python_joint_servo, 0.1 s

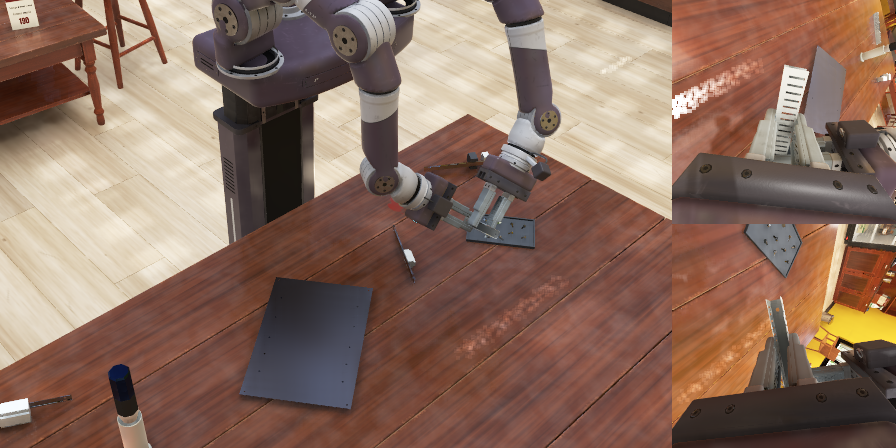R joints -8 48 51 78 128 51 -112, 474 8 163, 42 68 -60, -8 68 73, 15. L joints -6 64 13 79 76 44 81, 521 -7 192, 7 -68 -73, -64 -60 49, 22. Torso joints 855. Base. Camera 1261 -1045 1218, -57 52 -64, 67 75 1
right.servo_j([-0.141, 0.842, 0.882, 1.357, 2.232, 0.895, -1.952])
right.gripper.move(0.015)
left.servo_j([-0.101, 1.118, 0.224, 1.384, 1.323, 0.764, 1.415])
left.gripper.move(0.022)
torso.move(0.855)
base.move(0.000, 0.000, 0.000)

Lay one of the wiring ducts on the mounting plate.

right.servo_j([-0.141, 0.843, 0.882, 1.357, 2.233, 0.894, -1.950])
right.gripper.move(0.008)
left.servo_j([-0.101, 1.117, 0.225, 1.384, 1.326, 0.763, 1.414])
left.gripper.move(0.015)
